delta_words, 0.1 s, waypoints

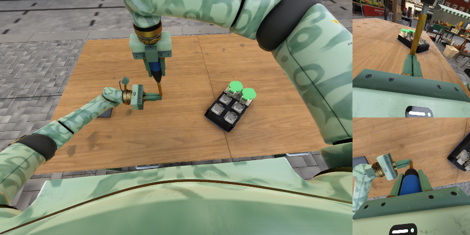R -70 303 338, 0 100 2, 100 -1 9, 36. L -80 448 336, 99 11 9, 9 0 -100, 2. Base. Camera 560, 0 89 45, 100 0 0

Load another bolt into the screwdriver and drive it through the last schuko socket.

R left 1 down 1 near 1 tipaway 0 close 10 L right 1 tipaway 0 close 1 B500501500
